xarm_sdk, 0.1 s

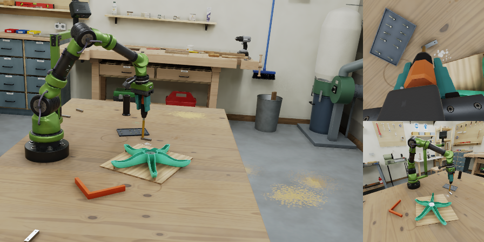R 357 247 158, 8 13 -99, 85 -53 0, 36. Camera 527 -1404 626, 1 95 -30, 100 2 7
arm.set_servo_cartesian([357.3, 247.3, 158.2, 179.8, -8.8, 58.3])
arm.set_gripper_position(324)

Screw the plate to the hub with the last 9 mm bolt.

arm.set_servo_cartesian([356.9, 247.6, 154.8, 179.8, -8.7, 58.2])
arm.set_gripper_position(233)
